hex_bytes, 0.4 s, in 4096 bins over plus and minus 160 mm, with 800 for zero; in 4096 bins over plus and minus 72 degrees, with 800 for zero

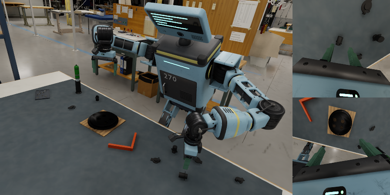R -200 379 984, 0 100 0, -99 0 14, 110. L 234 611 581, 0 100 1, 20 -1 98, 44. Base. Camera 1466, 4 47 88, 100 -10 0

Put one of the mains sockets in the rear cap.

8008008008008008000008087F28598017FE81DA30800800800
